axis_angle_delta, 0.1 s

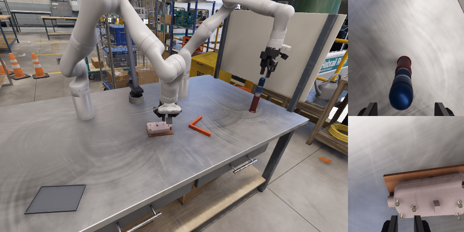R 424 -5 102, -38 19 -91, -43 -90 -1, 19. L 472 635 264, 0 0 -100, 87 -50 0, 63. Camera 1053 -381 554, -71 47 -52, 52 85 6

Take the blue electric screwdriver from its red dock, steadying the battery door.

right position: 0.1 -0.1 0.2; rotation: -0.15 -0.33 0.93 9.7
